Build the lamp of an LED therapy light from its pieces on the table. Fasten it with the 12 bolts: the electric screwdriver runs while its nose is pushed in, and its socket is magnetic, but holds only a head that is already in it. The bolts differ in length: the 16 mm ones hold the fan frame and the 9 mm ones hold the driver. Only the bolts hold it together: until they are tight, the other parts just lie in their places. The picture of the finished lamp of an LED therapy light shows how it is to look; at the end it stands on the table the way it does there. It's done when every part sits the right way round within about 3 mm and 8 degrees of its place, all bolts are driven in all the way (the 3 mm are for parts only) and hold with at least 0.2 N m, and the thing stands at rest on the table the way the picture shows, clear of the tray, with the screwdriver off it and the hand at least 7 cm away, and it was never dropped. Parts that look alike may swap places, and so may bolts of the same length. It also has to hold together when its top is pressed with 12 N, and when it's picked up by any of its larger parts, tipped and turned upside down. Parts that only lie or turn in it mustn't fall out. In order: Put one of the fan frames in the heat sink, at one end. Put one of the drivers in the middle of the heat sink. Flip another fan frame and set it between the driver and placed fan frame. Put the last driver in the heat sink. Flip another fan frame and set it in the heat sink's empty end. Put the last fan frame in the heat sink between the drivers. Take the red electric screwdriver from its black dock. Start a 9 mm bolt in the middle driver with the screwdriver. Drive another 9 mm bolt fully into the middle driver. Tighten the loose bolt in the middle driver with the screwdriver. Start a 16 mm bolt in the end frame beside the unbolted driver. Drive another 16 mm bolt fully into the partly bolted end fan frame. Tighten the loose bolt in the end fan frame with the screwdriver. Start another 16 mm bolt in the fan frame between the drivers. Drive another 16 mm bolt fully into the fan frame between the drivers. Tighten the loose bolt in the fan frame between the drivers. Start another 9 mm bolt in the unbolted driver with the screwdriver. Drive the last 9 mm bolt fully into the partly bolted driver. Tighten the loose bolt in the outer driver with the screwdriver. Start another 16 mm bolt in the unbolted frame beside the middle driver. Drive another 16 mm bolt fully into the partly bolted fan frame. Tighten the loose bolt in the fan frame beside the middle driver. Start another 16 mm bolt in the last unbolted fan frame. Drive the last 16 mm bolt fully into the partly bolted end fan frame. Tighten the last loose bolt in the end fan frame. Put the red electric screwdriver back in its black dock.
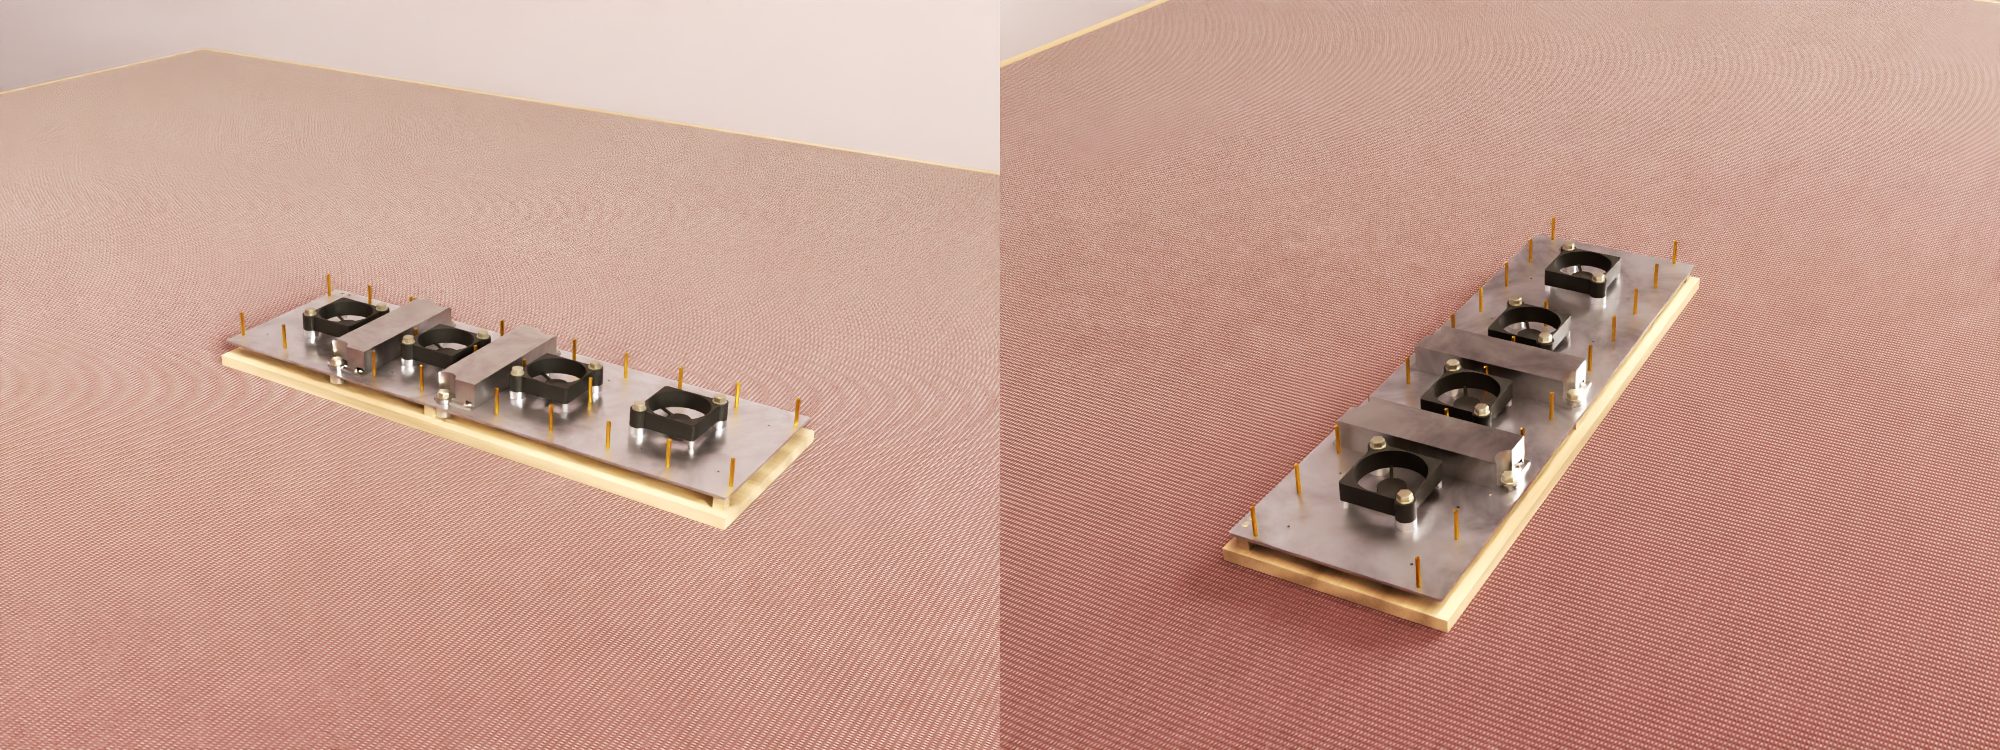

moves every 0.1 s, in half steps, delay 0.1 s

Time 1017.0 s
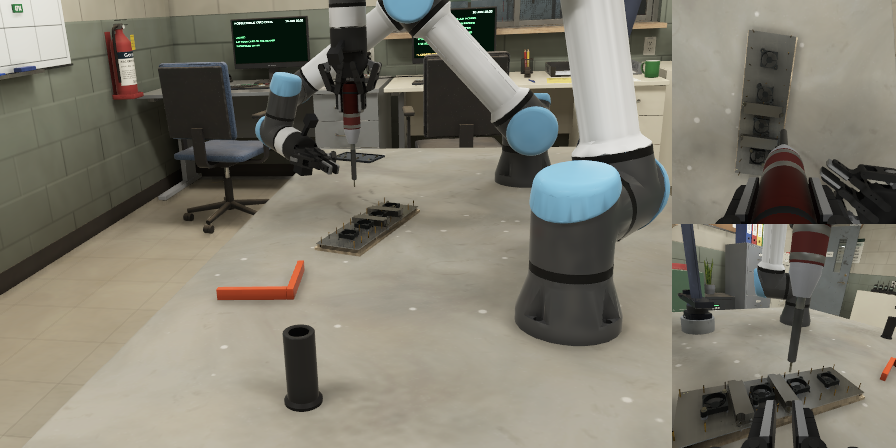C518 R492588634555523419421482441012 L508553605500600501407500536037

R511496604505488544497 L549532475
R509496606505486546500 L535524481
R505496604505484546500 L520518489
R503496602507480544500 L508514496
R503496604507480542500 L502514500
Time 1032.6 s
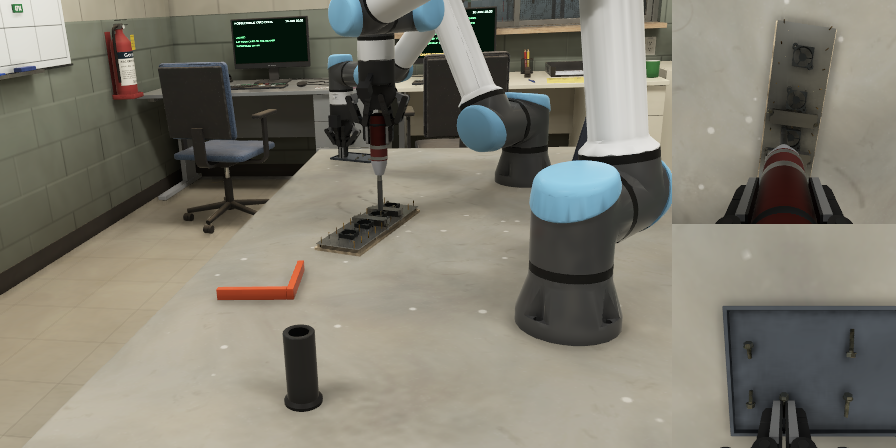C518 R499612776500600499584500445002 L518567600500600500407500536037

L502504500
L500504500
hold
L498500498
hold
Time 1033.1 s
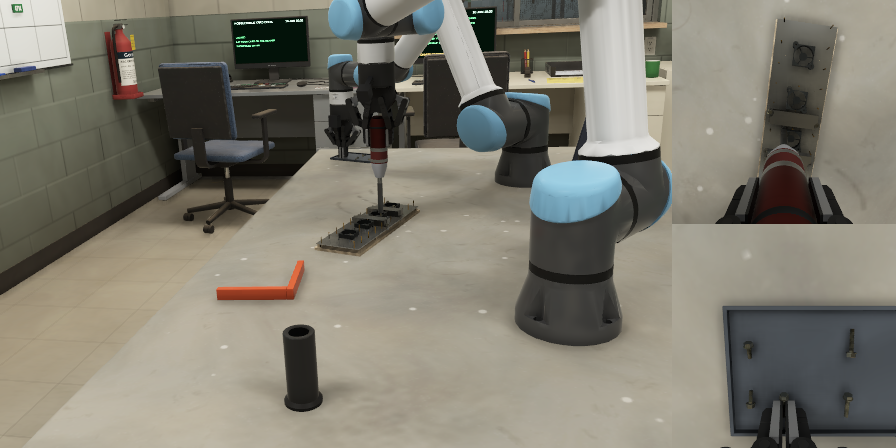C518 R499612776500600499584500445002 L518568600500600501407500536037

L500500496
L502500496
L504500498
L504500502
L502500504
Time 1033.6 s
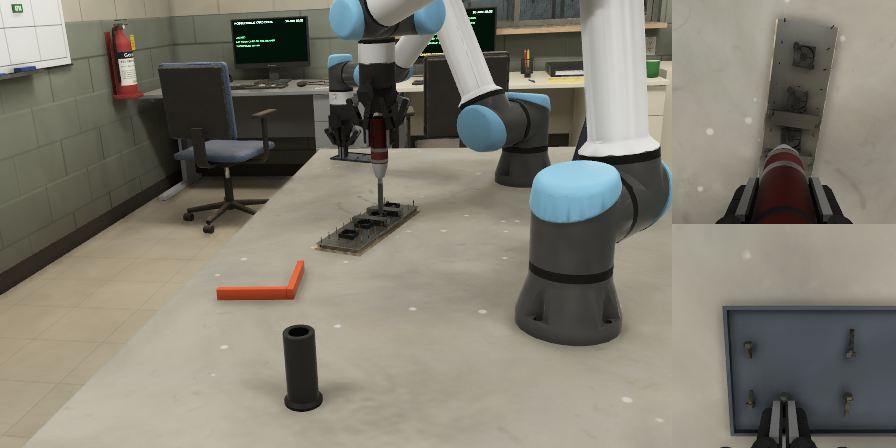C518 R499612776500600499584500445002 L518568599500600501407499536037

L500500504
L498500504
L498502500
L500504498
L500506498
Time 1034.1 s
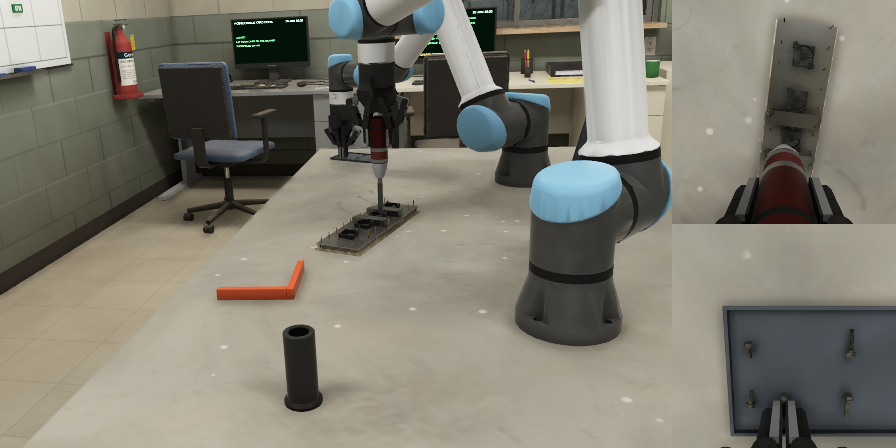C518 R499612776500600499584500445002 L518568600500600500407500536037

hold
hold
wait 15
R500498500
R502494500 L500506498
R500482502 L500508500
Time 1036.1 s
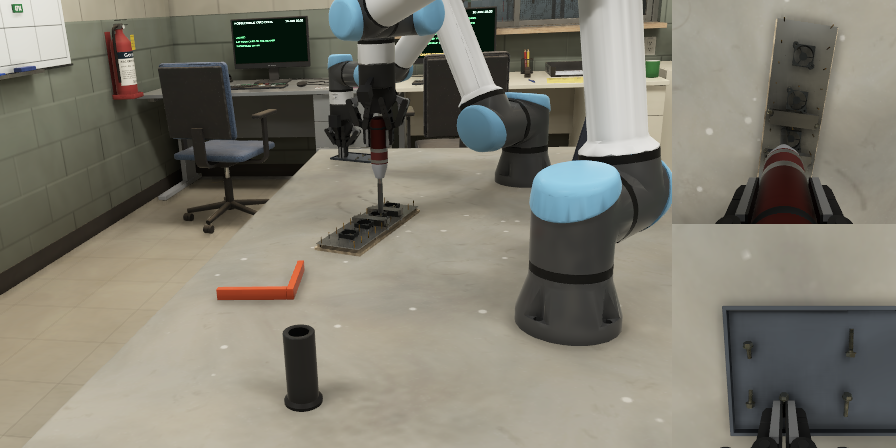C518 R499612776500600499584500445002 L518569600500600501407500536037

R498468500 L500508500
R496458496
R498458488498504498500 L502506498
R501468470494510494500 L500506498
R506476448492518492500
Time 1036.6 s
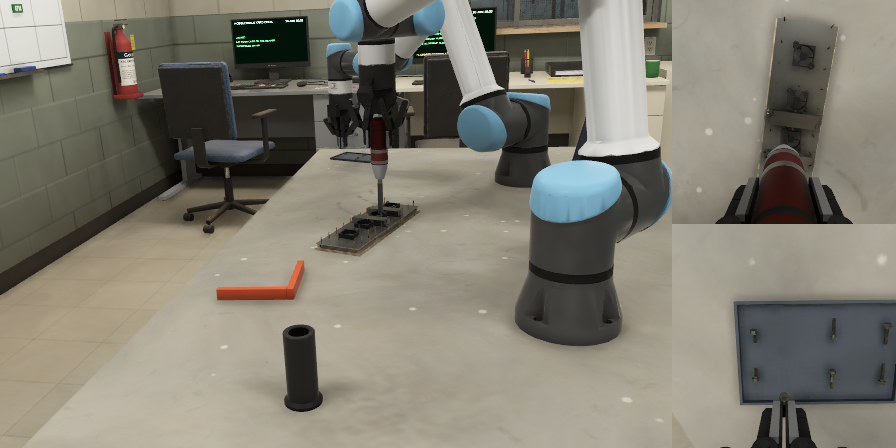C518 R499602773501600497582497442002 L518569599500600501407499536037

R512482424490524490500
R513484406488530486500
R513486394487534482500
R511488394487536482500
R511486392487536480500 L500504498
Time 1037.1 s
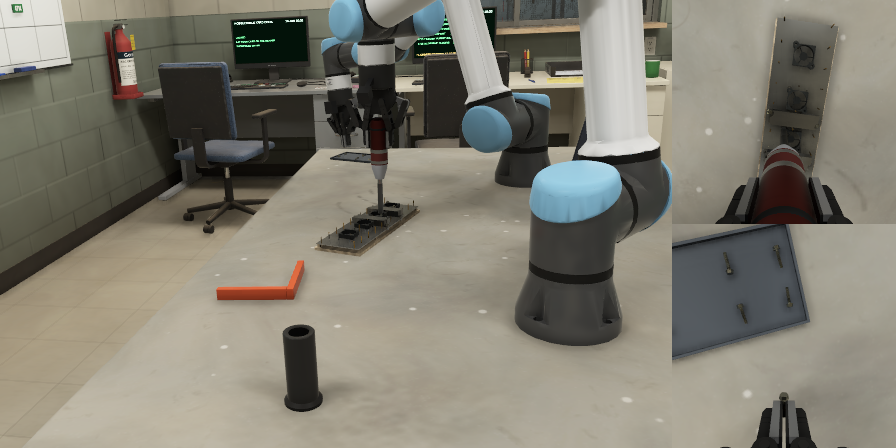C518 R503598748511598486561482423002 L518569599500600501407500536037

R509486390487534480500
R509486392489534478500
R509486396489534478500
R509484396489534476500
R507486394489534476500
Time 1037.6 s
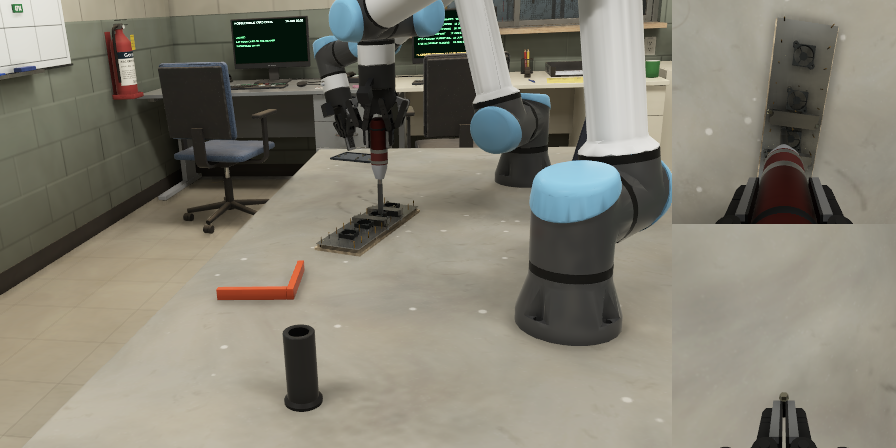C518 R505594719523593472528466410002 L518569599500600501407500536037

R509490390491534476500
R513492390493532474500
R515494394493530472500
R513496396493532472500
R513498396495532472500
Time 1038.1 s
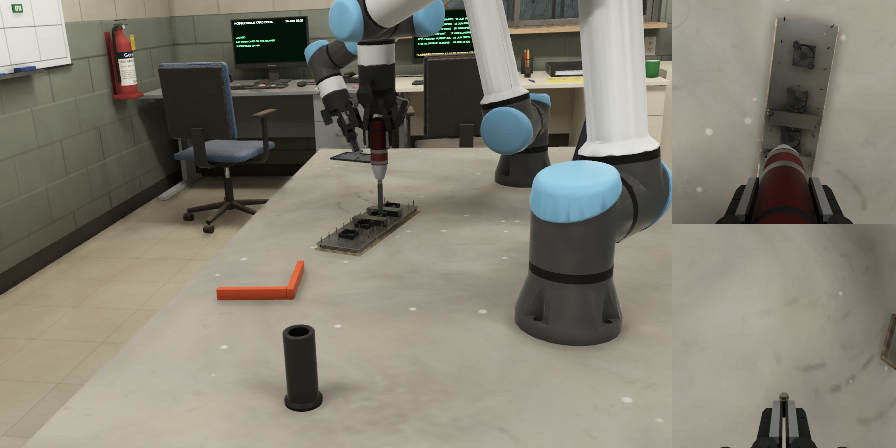C518 R509592690534585459492459409002 L518569599500600501407500536037

R513500394495530472500
R511504396495528472500
R509506392497528470500
R507508392497528468500
R509508394497528468500
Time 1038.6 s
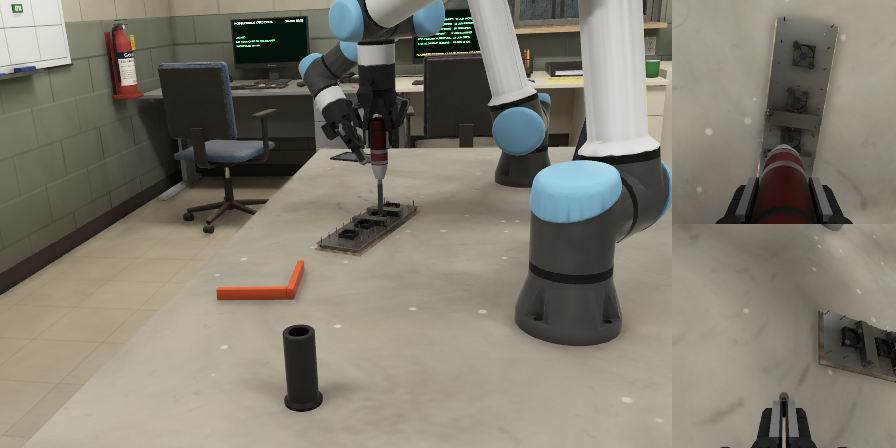C518 R512592663543575449461464415002 L518569599500600501407500536037

R509510398499526468500
R511510396499524466500
R509512394499524466500
R509514396501524466500
R509516400501522468500
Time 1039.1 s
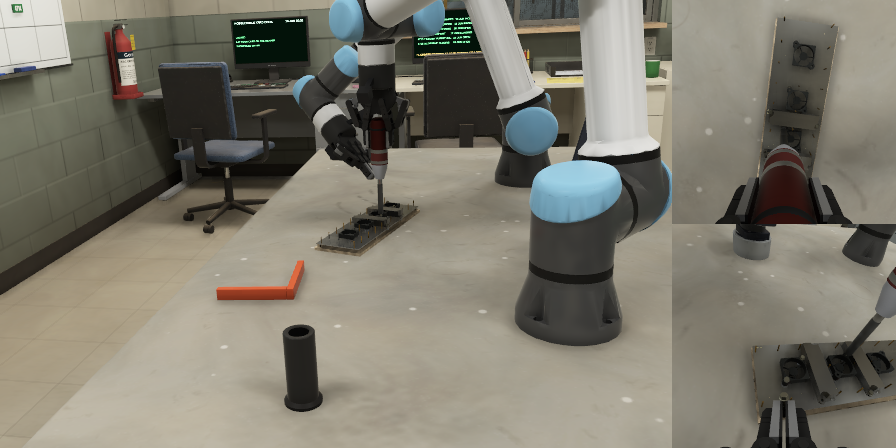C518 R515596632552559438432485428002 L518569599500600501407500536037

R507518406501520470500
R506518426501516476500
R503520452500510484500
R499522474500506492500
R500524490
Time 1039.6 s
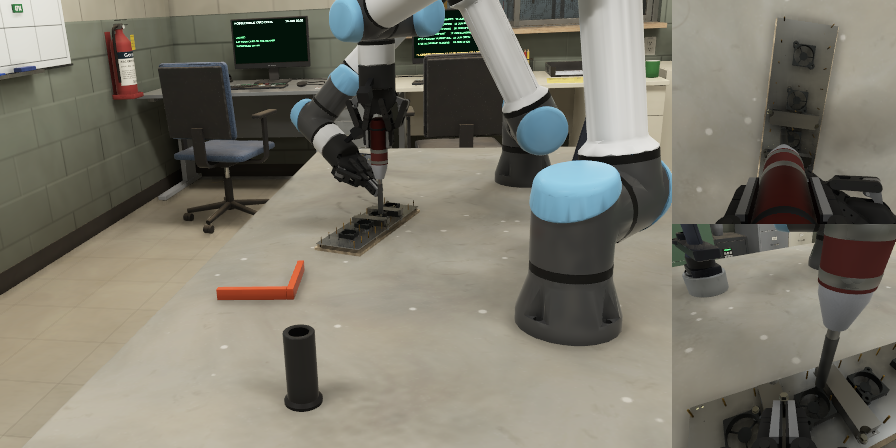C518 R517600616555550433423500436002 L518569599500600501407500536037

R502522498
R500520502
R500514502
R500508500
R500504500
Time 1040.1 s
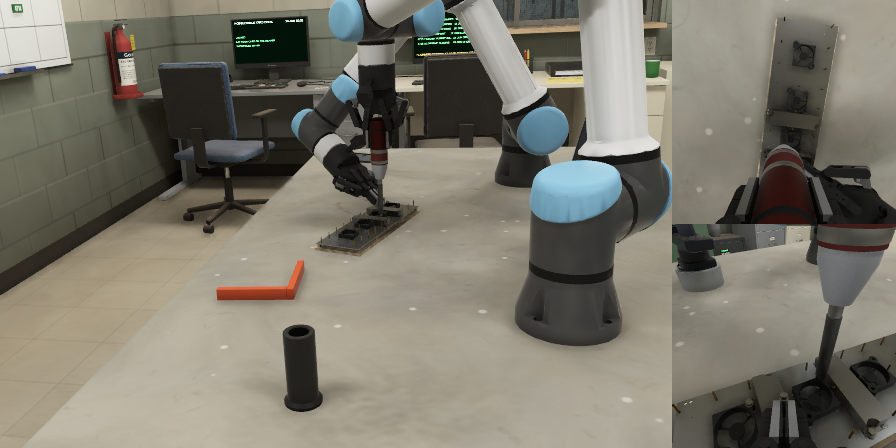C518 R517605615555550433422500437002 L518569599500600501407500536037

R500504500
R500504500
R500504500
hold
R500504500500500500500
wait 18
L500498500
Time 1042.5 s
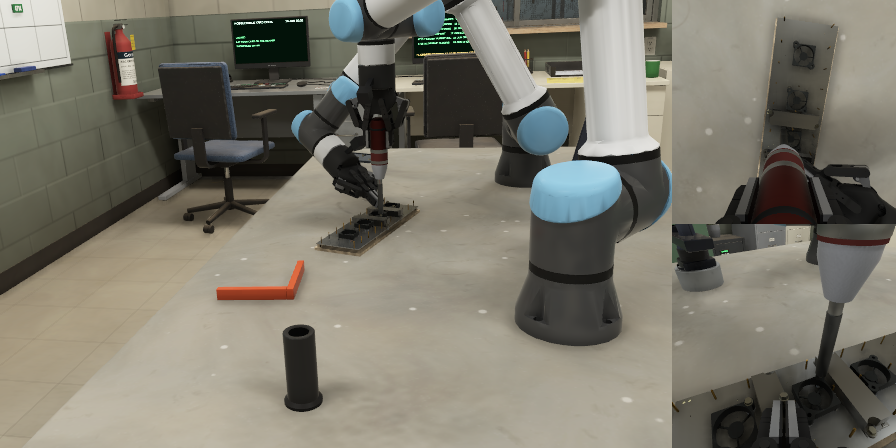C518 R517605615555549433422500437002 L518569599500600501407500536037

L502488500
L500472500
L498452502
L494450502
L490456504
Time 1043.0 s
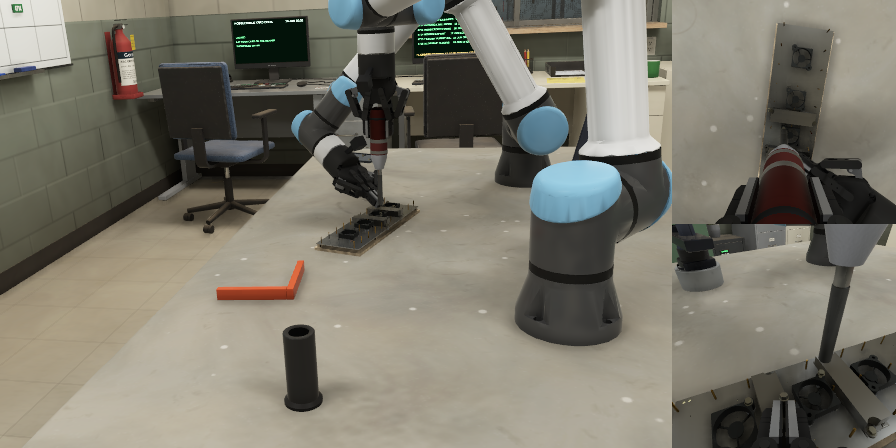C518 R517605615555549433422500437002 L518561600500600501407500536037

L480460511
L468460517
L459456521
L453452523
R500500500 L451452523
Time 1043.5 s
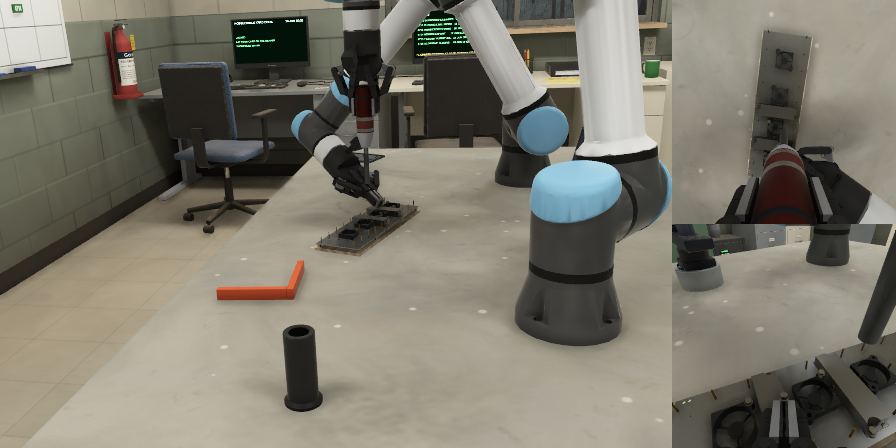C518 R517605615555549433422500437002 L509550604500600500407500536037

R500492500 L453456523
R500478500 L459462523
R500468500 L465468521
R496468500498500498500 L474476515
R488474498494502496500 L484486506
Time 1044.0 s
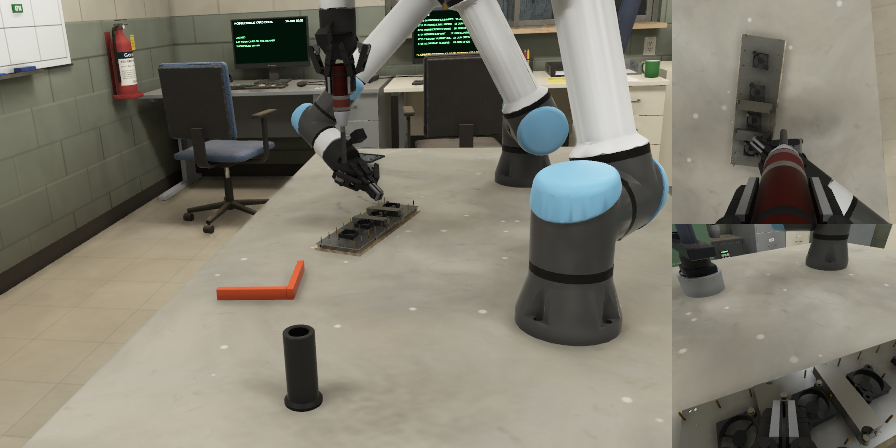C518 R517600615555550433422500437002 L499541609500600500407500536037

R476480497488504492500 L494492502
R466482495484504488500 L498494502
R454484493480504485500
R450482491477506483500
R452480491475506481500
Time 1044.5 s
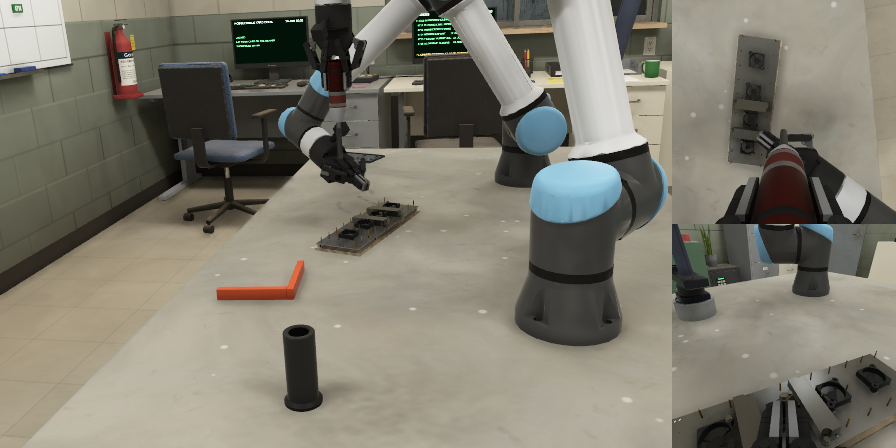C518 R507594614556533424420500440002 L497540610500600500407500536037

R454480493475506483500
R460484495480504485500
R466488495484504486500
R476492495488502490500
R484496496490502494500
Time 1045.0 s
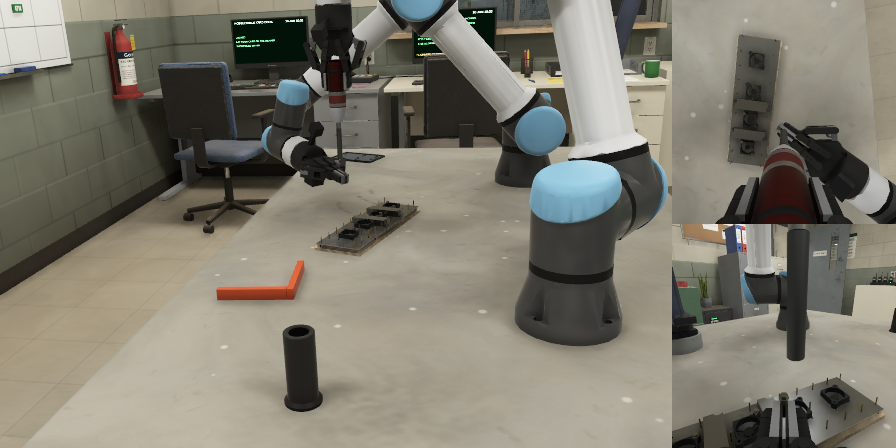C518 R497590612556513418418500443002 L497540610500600500407500536037

R492498498494502496500
hold
R500498500498500498500
R500500500
hold
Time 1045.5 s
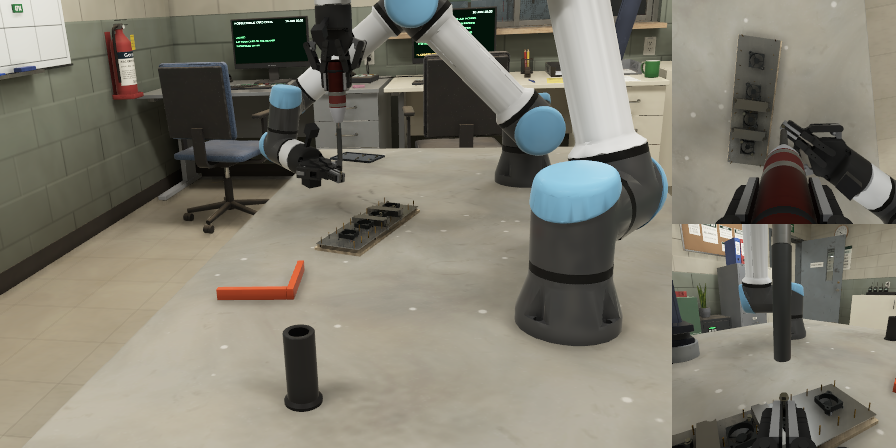C518 R496590612556510418417500444002 L497540610500600500407500536037

hold
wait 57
L500506500
L500518498
L500524498
L500522498
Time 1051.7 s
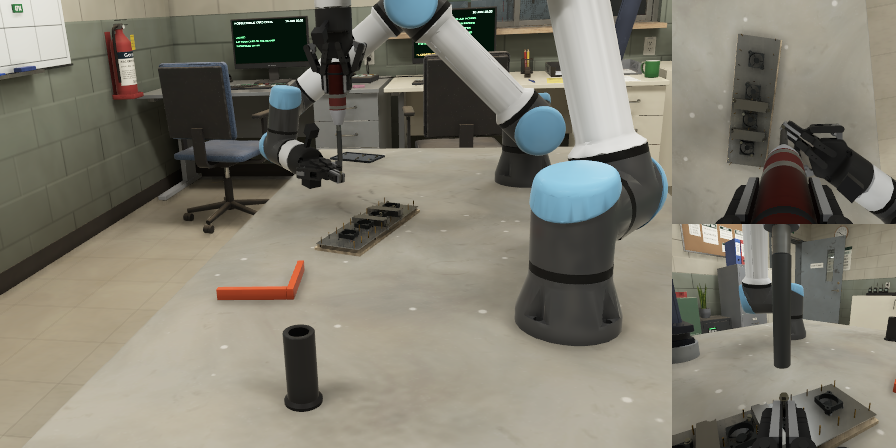C518 R496590612556510418417500444002 L497542610500600500407500536037

L500516498
R500498502 L500510498
L500504500
hold
L500500500
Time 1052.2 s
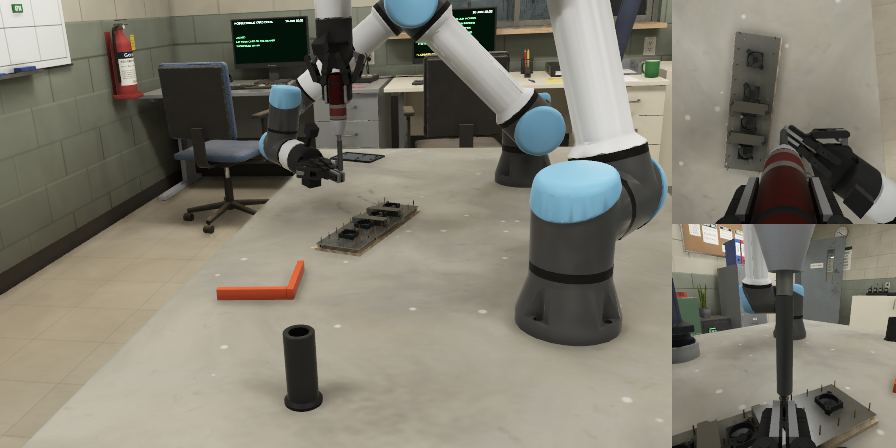C518 R496590612556510418417500444002 L497546610500600501407500536037

L500504500
L500506500
L500506498
L500506500
L500510500
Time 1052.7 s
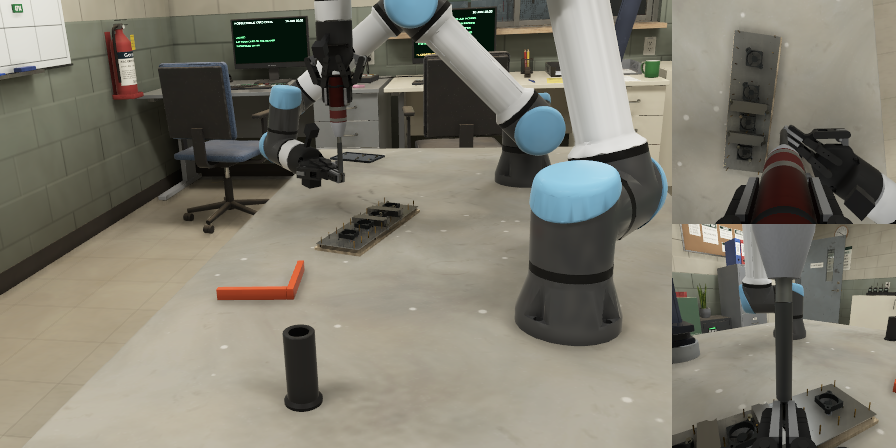C518 R496590612556510418417500444002 L497547610500600501407500536037

L500510500
hold
L500506500
hold
L502504500
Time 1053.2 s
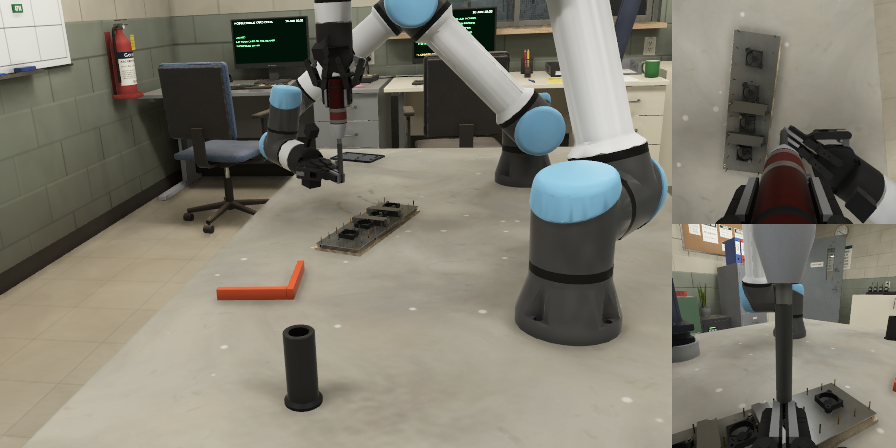C518 R496590612556510418417500444002 L497548610500600501407500536037

L500500500
L500498500
L500498500
L500498500
hold
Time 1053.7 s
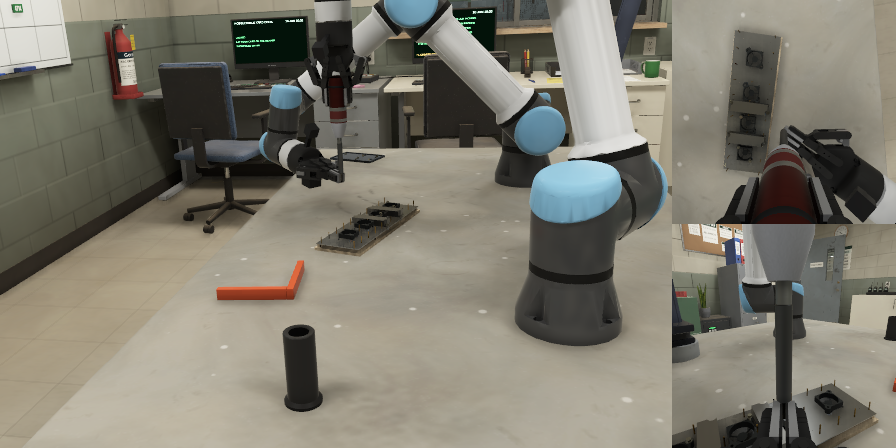C518 R496590612556510418417500444002 L497548610500600501407500536037

hold
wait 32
R500500500500500500506
hold
hold
hold
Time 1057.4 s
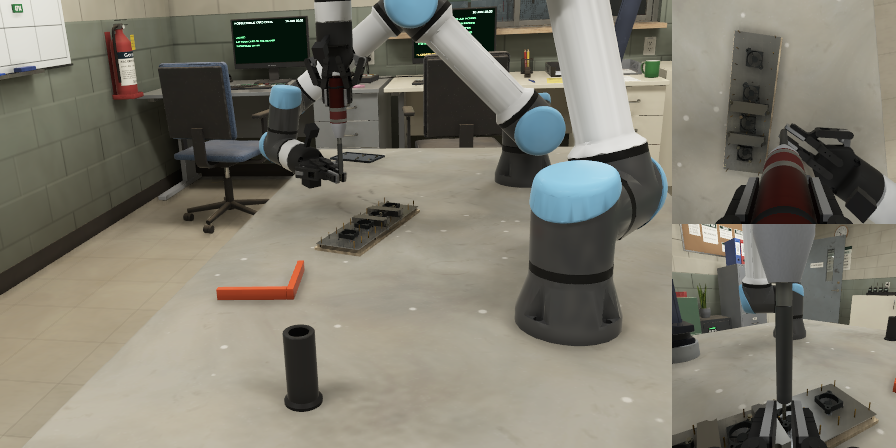C518 R496590612556510418417501444012 L497548609500600500407500536037

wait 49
L500496500
R496500504 L500494500
R492498510 L500490500
R487496522 L502486500
R485496532502500500500 L506488502
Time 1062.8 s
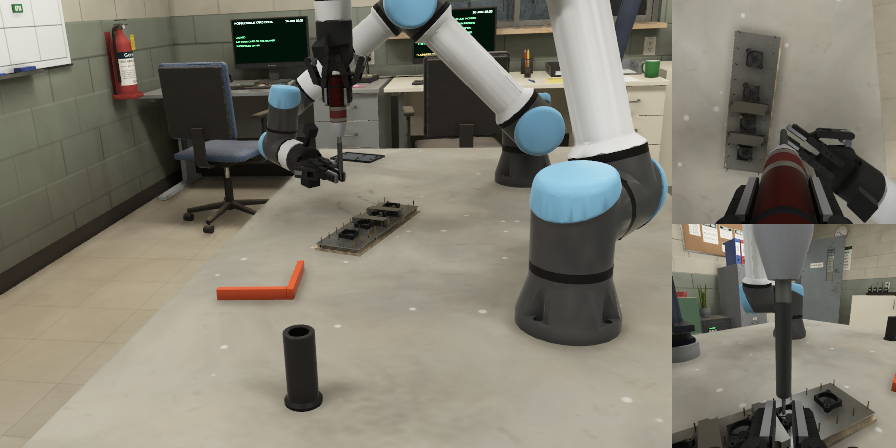C518 R494589614556510418417500444012 L497547610500600500407500536037

R487498538504500500500 L516500502
R493498544510500500500 L528520499
R498494560518502499500 L544538497
R500492576526504499500 L554548494
R501492592532504499500 L556550494
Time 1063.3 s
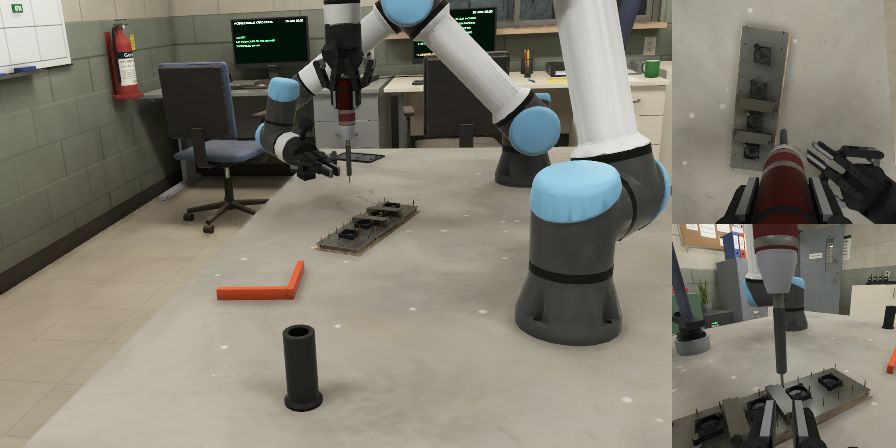C518 R492588627555518418416506445012 L505552609500600500407500536037

R503492600536506501500 L550544497
R505492604536506501500 L534530501
R507492606538508501500 L520520503
R505496608538510501500 L510518502
R503500606536510501500 L504516500
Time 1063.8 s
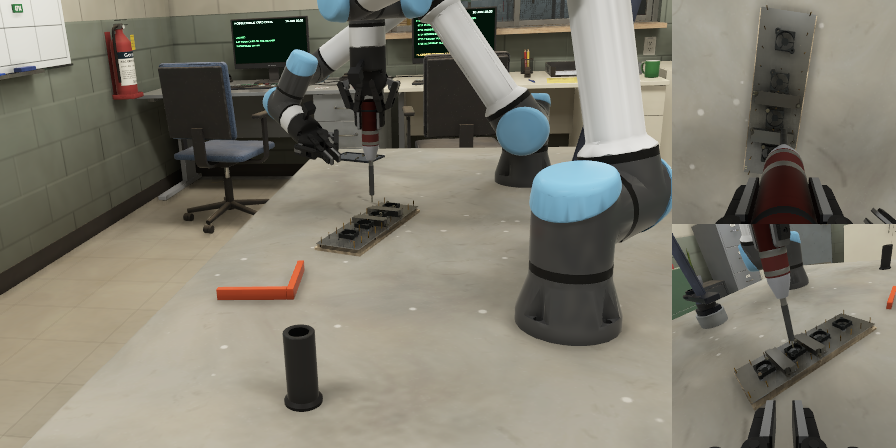C518 R493587652550541424413521455012 L514561609500600500407500536037

R503504608536510501500 L500514500
R503504604536512503500 L500510500
R501502604536512503500
R501502604536514503500
R503506606534514505500
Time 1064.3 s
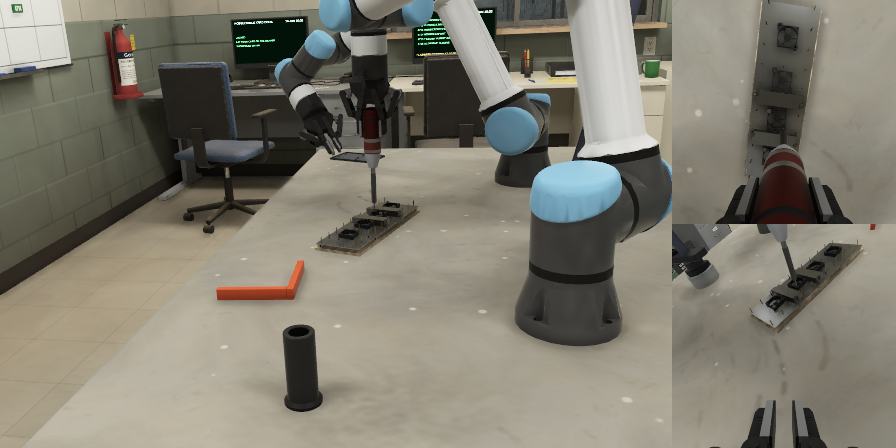C518 R493587684540567437408533476012 L515565609500600500407500536037

R503506606534516505500
R503508606534518505500
R503508610534518507500
R501512610532518507500
R501514608532518509500
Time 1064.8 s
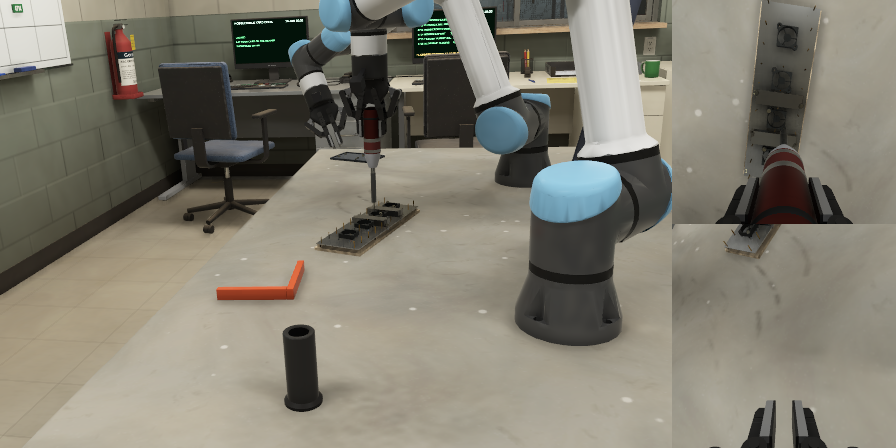C518 R494589714527585454405531502012 L515565609500600501407500536037

R503518606530520509500
R503518604530520511500
R503522606530520511500
R501522608530522513500
R501526606528522513500
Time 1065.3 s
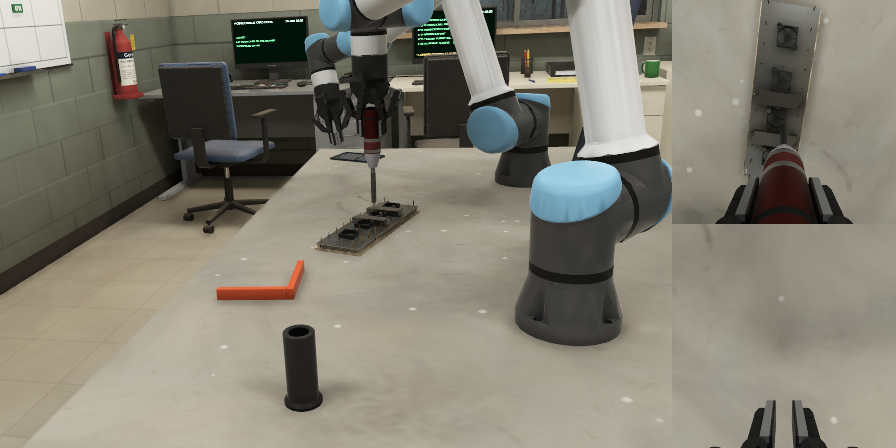C518 R494594740513595473405520525012 L515565609500600501407500536037

R501528608528522513500
R501530606526522515500
R501528604524520515500
R503524588522518515500
R504520570518514513500
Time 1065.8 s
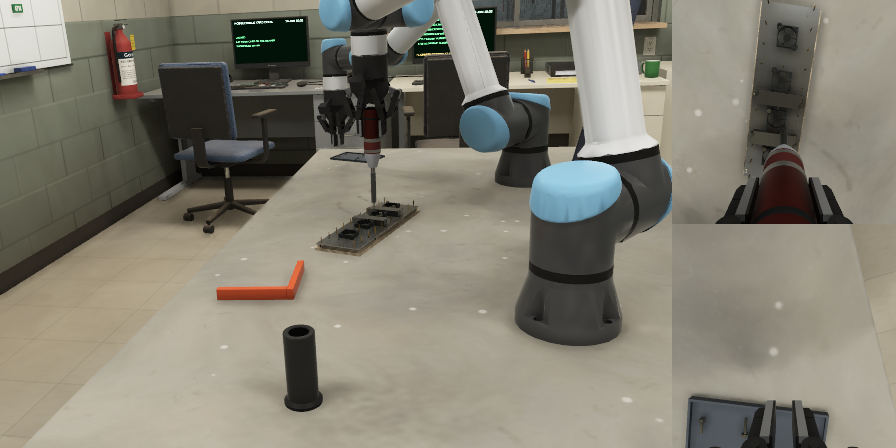C518 R495601769498600495412500547012 L515565609500600501407500536037

R504516552514512510500
R501510534510508506500
R498506516
R500506506502500502500
hold
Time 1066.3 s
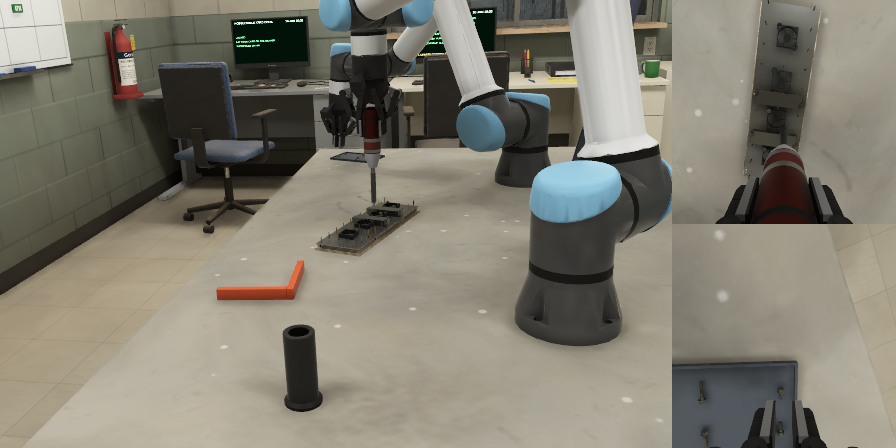C518 R495604782490599506417489554012 L515565609500600500407500536037

hold
hold
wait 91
R500502500
R500506502 L500500498
R502516502
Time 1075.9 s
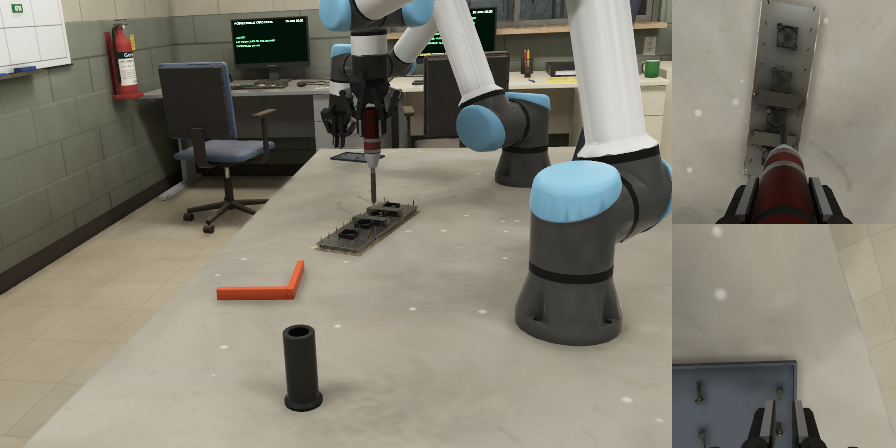C518 R495605782490599506417488554012 L515565609500600500407500536037

R502524500
R500526500 L500498500
R500522500 L500500500
R500518500 L500502500
R500510500 L500502500
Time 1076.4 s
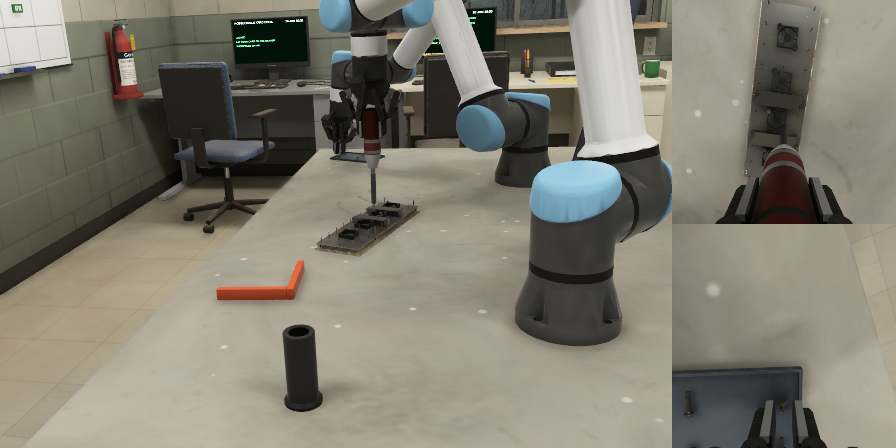C518 R496611782490599506417488554012 L515566609500600500407500536037

R500504500 L500502500
R500502500
hold
hold
R500502500
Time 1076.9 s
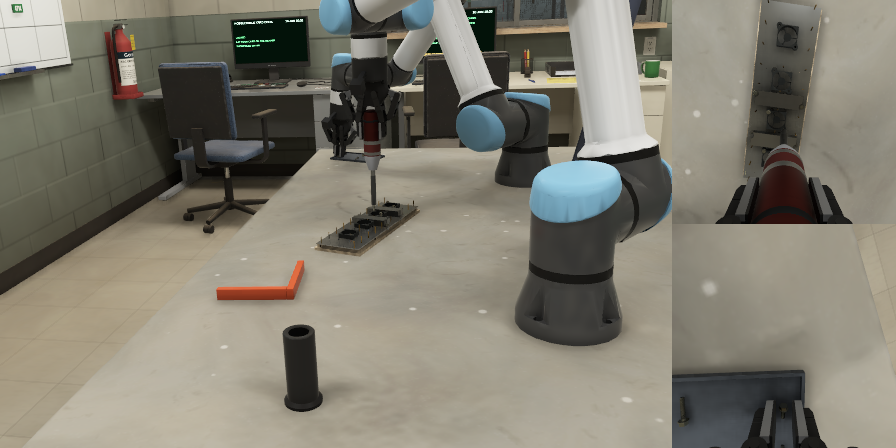C518 R495612782489599506417488554012 L515566609500600500407500536037

hold
R500502500500500500496
hold
hold
hold
R500502500500500500497
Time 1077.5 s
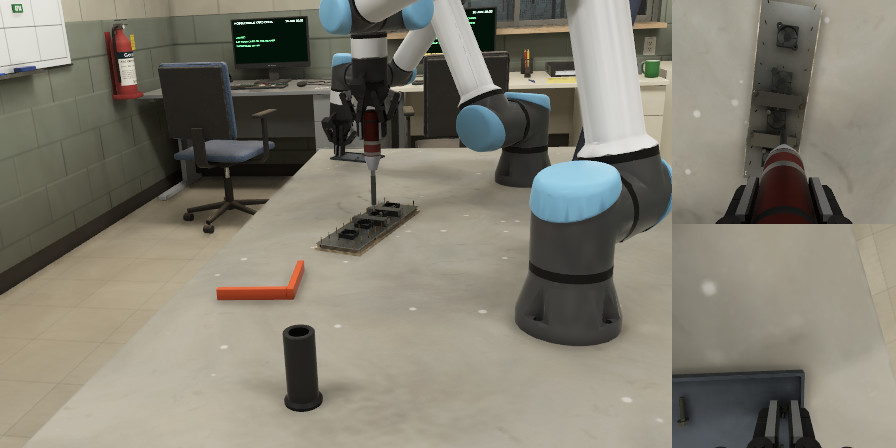C518 R495612782489599506417488554007 L515566609500600500407500536037

hold
hold
hold
R500500500
R502498498
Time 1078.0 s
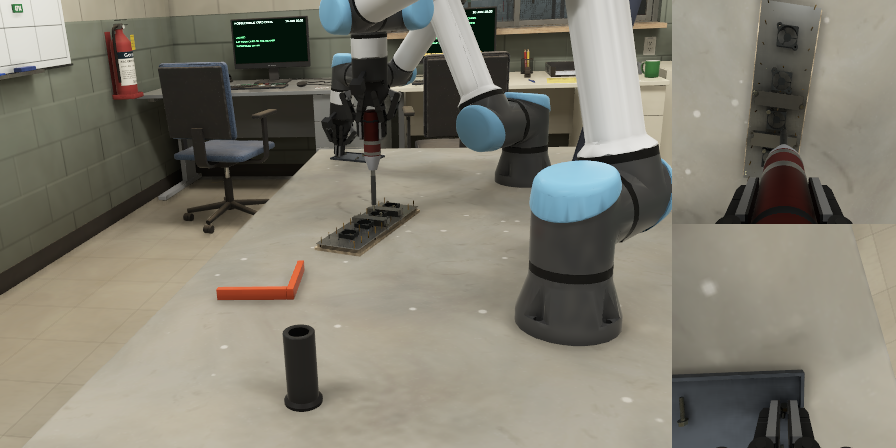C518 R495612782489599506417488554006 L515566609500600500407500536037

hold
R504502496
R506504496500502500508
R500500500500500500500
hold
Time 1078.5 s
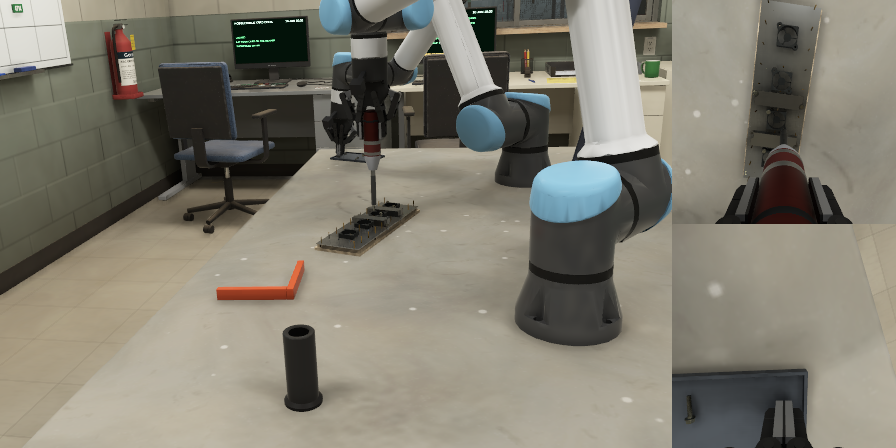C518 R496611781489599506417487555006 L515566609500600500407500536037

hold
hold
hold
hold
hold
